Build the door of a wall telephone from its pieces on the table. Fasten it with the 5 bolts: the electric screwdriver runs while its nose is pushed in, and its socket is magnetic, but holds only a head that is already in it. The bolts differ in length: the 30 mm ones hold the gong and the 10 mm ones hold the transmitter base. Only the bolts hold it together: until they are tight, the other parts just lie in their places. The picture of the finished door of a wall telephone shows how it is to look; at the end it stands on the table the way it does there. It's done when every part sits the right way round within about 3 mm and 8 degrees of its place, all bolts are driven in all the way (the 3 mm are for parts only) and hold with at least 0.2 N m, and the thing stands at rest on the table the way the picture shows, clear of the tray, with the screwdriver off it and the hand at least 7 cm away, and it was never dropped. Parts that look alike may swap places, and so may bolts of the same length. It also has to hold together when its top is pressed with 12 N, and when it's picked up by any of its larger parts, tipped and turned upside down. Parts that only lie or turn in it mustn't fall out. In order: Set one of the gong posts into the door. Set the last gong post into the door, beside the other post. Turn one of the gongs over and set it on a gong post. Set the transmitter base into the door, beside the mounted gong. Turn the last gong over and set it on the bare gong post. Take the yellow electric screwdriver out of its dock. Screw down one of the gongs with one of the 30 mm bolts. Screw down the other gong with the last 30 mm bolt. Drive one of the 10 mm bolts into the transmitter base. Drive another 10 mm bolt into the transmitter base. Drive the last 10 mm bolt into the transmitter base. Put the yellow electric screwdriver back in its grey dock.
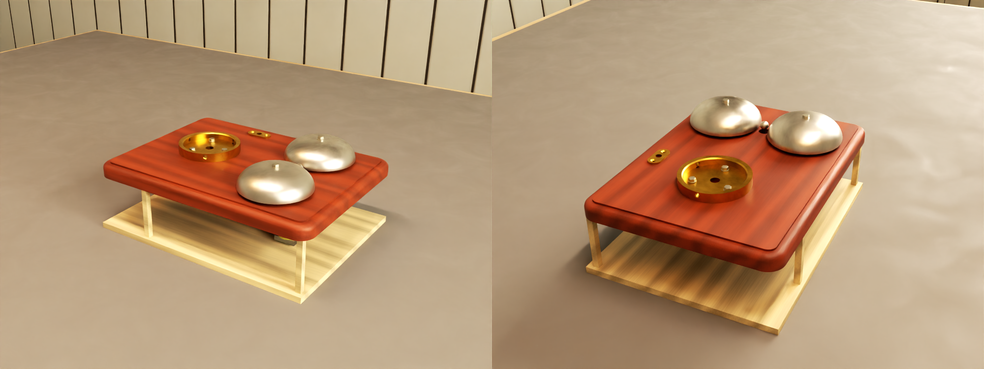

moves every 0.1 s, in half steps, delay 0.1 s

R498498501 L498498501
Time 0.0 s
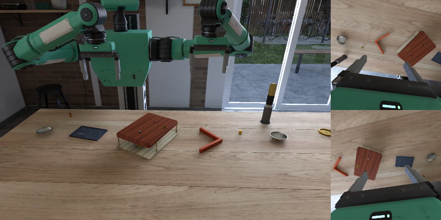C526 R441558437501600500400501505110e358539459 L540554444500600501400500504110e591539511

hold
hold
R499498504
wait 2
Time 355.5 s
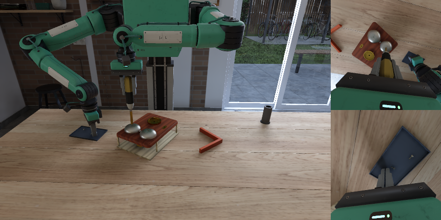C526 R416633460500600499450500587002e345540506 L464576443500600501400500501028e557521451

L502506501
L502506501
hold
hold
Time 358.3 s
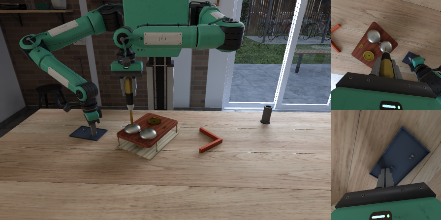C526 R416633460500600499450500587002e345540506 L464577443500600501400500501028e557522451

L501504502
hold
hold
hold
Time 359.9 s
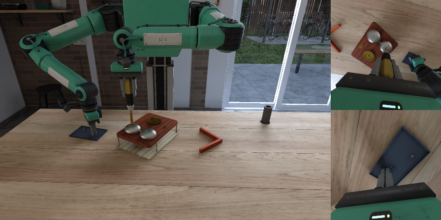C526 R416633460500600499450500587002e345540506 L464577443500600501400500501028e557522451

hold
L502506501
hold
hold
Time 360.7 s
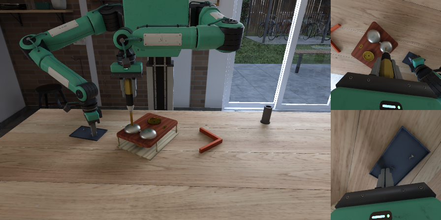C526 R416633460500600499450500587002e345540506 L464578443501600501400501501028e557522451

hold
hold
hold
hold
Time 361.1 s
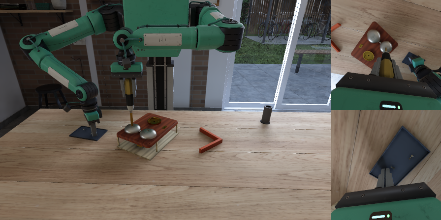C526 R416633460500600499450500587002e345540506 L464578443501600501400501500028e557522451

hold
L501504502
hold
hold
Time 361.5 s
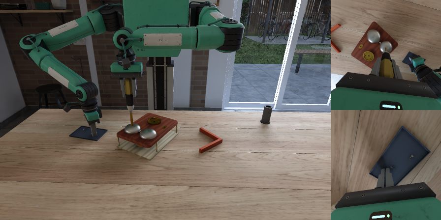C526 R416633460500600499450500587002e345540506 L464578443501600501400501501028e557522451

hold
hold
L501506502
hold
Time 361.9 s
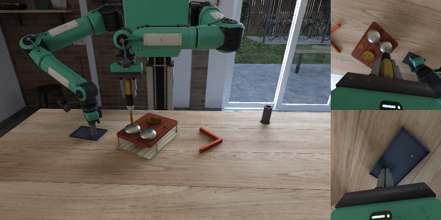C526 R416633460500600499450500587002e345540506 L464578443501600501400501501028e557522451

hold
hold
hold
hold
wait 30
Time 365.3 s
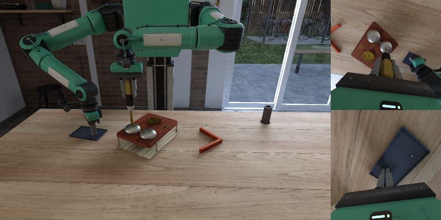C526 R416633460500600499450500587002e345540506 L464578443501600501400501501028e557522451

hold
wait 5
R499490502501502498500 L503498503
R497478503501504496500 L504486501
R496474505502510488500 L501472502500500506500
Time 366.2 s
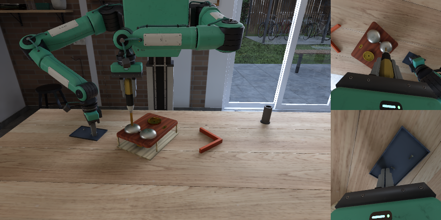C526 R416633460500600500451500587002e345540507 L464578443500600501400500501028e557522451

R498480508505516478500 L499454504500500515500
R497484510508520473500 L487450517499500523500
R496486507509522471500 L467464534499500529500e518510503
R496488507507524471500 L454480547500500534500
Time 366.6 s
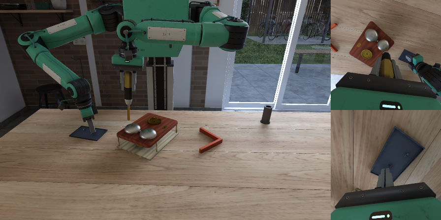C526 R415629461515599502461504592002e341537513 L463570444490600501400490501028e561521451

R496486507507524471500 L448492553502500534500
R496486507507522471500 L450498554503500532500
R496486505507522471500 L453506551500500534500
R494488506507522471500 L461518540500500534500
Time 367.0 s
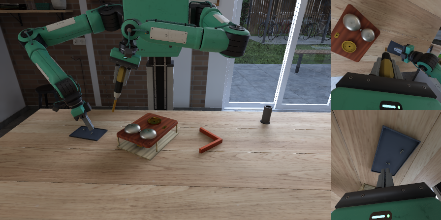C526 R414626462537593503479505598002e336534522 L452568455466594502406466501028e563529452

R494488505507522471500 L471538527502500534500e523564522
R494486506507522471500 L476550516501500530500
R494486506506522473500 L476552509499500523500
R494488505506518479500 L473550506500500515500
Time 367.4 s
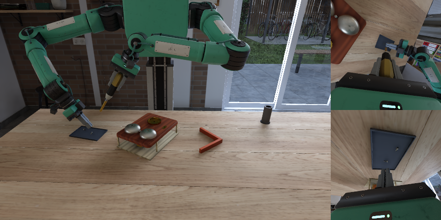C526 R412623463559581499499502600002e333532531 L443577462443582503418443500028e567545458

R498492501503508490500 L469548505
L469544505
L472538504
R503498503 L482528503
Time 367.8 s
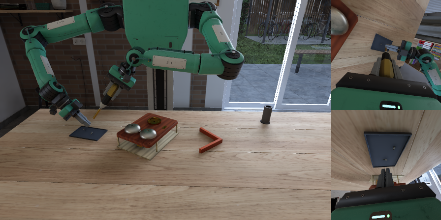C526 R411622463564577497505500600002e333532532 L437587462439579503420439500028e563551460

L494510505
R501496502
hold
hold
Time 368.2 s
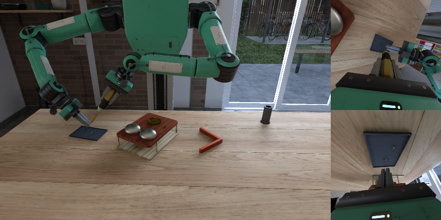C526 R411622463564577497505500600002e332532532 L434591463440580503420439500028e561553461

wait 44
L501498502
L499500502
L498502501
L498500501
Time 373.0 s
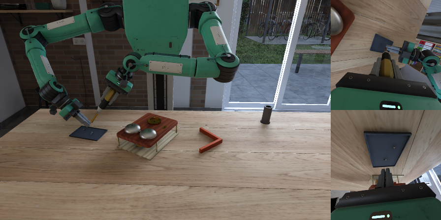C526 R411622463564577497505500600002e332532532 L434591463440580503420440500028e560553461

L498500501
hold
L499498502
L501498502
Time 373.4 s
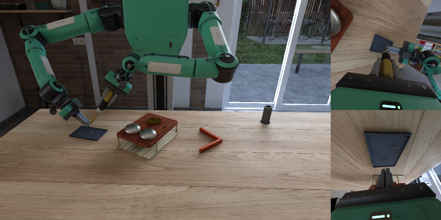C526 R411622463564577497505500600002e332532532 L433592463440580503420440500028e559554461

L501500502
hold
hold
hold
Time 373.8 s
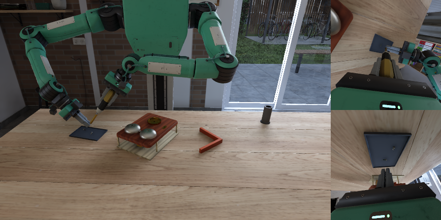C526 R411622463564577497505500600002e332532532 L433593463439580503420439500028e559554461

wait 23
L499498502
L498502501
L495506503
L493508504
L493506504
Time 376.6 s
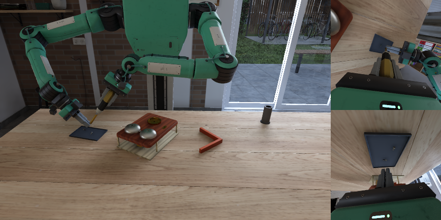C526 R410622463564577497505500600002e332532532 L432593463440580503420440500028e559555461

hold
L499500502
L506494502
L508492502e506494495
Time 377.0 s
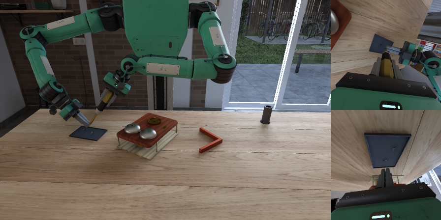C526 R410622463564577497505500600002e332532532 L432593463440580503420440500028e559554461

L505494504
hold
hold
hold
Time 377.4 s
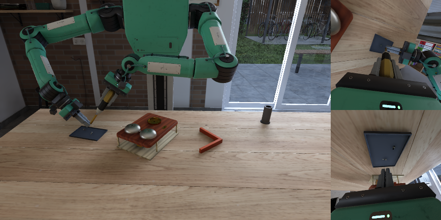C526 R411622463564577497505500600002e332532532 L433593463440580503420440500028e559554460

L501496502
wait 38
R504500501500500500514
R504500501500500500508
hold
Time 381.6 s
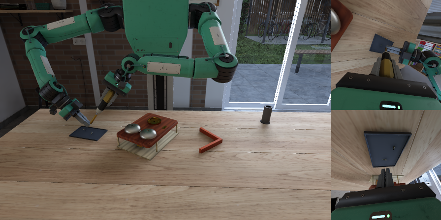C526 R411622463564577497505500600003e332532532 L433593463440580503420440500028e559553460

R501498502 L502498501499500502500
R499496502 L504496501
R493486502499498502500 L512484502
R486478504498494506500 L522472503500500500500
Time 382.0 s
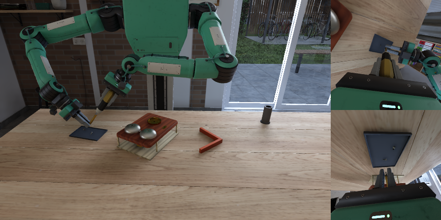C526 R411622463564577497505500600010e332532532 L432593463439579503421439500028e559554461

R490486505496486511500 L537462501500500494500
R496498505496476520500 L551454499500500487500
R501502502497472522500 L560450495500500479500
R501502502497472524500 L566450495499500475500e515432477
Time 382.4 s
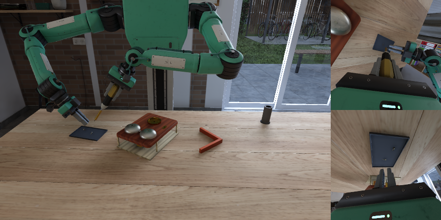C526 R409620464555583503491502600010e333531530 L441584462445584503416445500028e565545458

R501502504497472524500 L566450495498500472500
R499502504495472522500e512500466 L568450496499500470500
R501502502494472519500 L571456492499500470500
R502502501495470517500 L574460491499500470500
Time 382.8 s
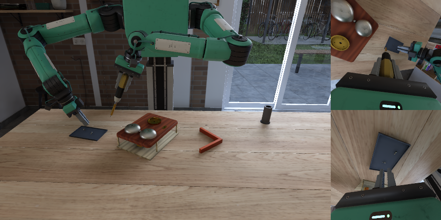C526 R408621464541591510472501596010e334531525 L454575461462593502407462500028e568534454

R504504501493468515500 L576472490499500470500
R502502501492468514500 L579482489498500472500
R504500501492466512500 L580492491500500473500
R504500501494466513500 L577500494500502473500
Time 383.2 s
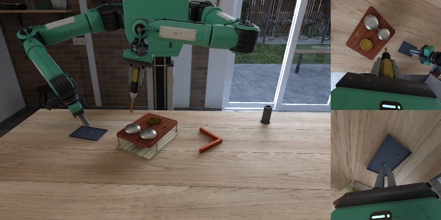C526 R408622464526596514447502585010e337533519 L472569458486599501401486501028e574522453

R504502499493468510500 L562514496499502477500
R504502499491468510500 L542528498498500485500
R504502501491466508500 L523534499
R506502500491466508500 L510530501
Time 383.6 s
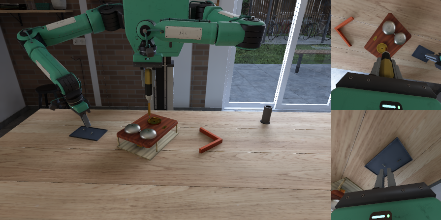C526 R409623463515598513430501571010e339533516 L483573456500600500400500501028e577521454

R506502500491466508500 L504516501
R504500499491466508500
R504500499490466505500
R507500498489466503500 L501496502
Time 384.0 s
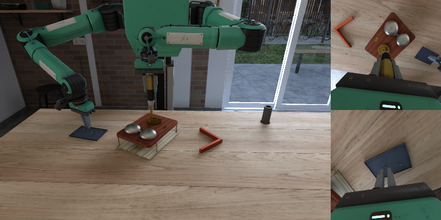C526 R410623463507599510413501550010e340534513 L484578456500600500400500501028e578524454

R507500498489468503500e504496487
R507502498491468503500 Le499494498
R507504498491468503500
R505508497491470503500
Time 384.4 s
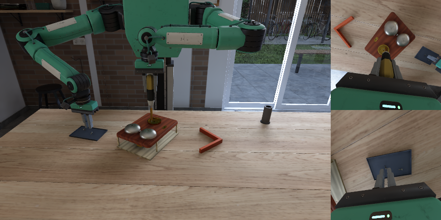C526 R411624462502600502403501523010e341534511 L484578456500600500400500501028e578523454

R504522501495482503500
R503532503
R501522502
hold
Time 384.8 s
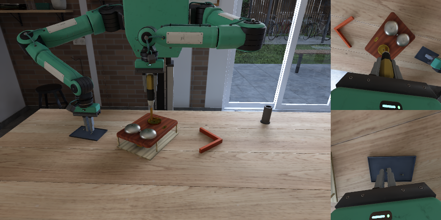C526 R411630462500600500401500512010e342536510 L484578456500600500400500501028e578523454

hold
hold
hold
R502498501
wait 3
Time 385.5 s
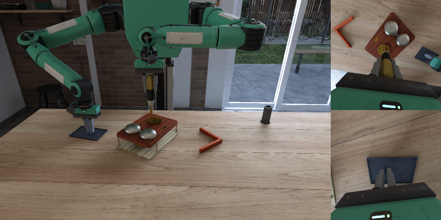C526 R411630461500600500401500513010e342536510 L484578456500600500400500501028e578523454

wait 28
R501500502
R502504501
R502508501
R501508502
R499508502
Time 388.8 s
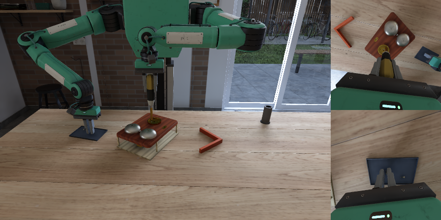C526 R411632461500600500401501513010e342537510 L484578456500600500400500501028e578523454

R499506502
R501506502
R502504501
R502504501
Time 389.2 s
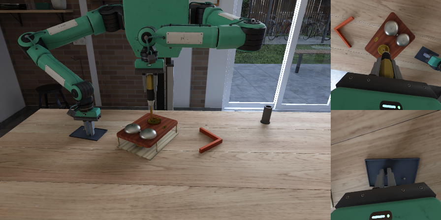C526 R411633461500600500401500513010e342538510 L484578456500600500400500501028e578523454

R501498502
R502498501
R502498501
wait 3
R502498501500500500491
hold
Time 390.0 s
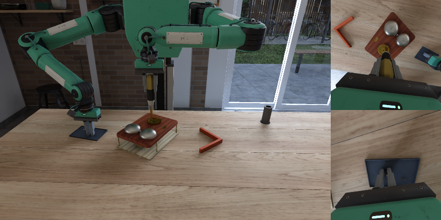C526 R411633461500600500401500513010e343538509 L484578456500600500400500501028e578523454

hold
hold
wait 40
L501498502
L503502503
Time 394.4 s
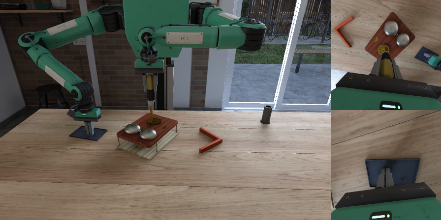C526 R411633461500600500401500513002e343538509 L484578456500600500400500501028e578523454

L503506503
L503506503
L501502502
L502500501
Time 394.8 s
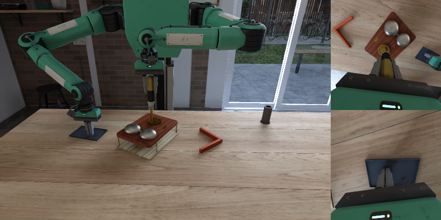C526 R411633461500600500401500513002e343538509 L484579456500600500400500501028e578524454

hold
L503498505
L502498507
L503498503
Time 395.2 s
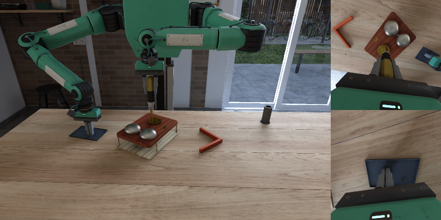C526 R411633461500600500401500513002e343538509 L484579456500600500400500501028e578524454

hold
L500498500
L498498501
hold
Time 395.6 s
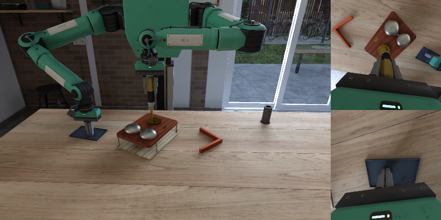C526 R411633461500600500401500513002e343538509 L484580456500600501400500501028e578524454

L503498503
L503500503
L503502503
hold
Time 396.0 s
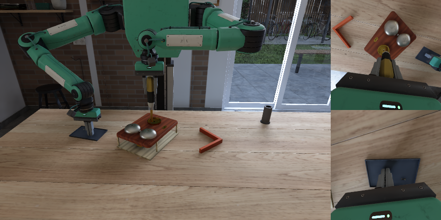C526 R411633461500600500401501513002e343538509 L484580456500600500400500501028e577524454

L501500502
L501500502
L501500502
L501502502
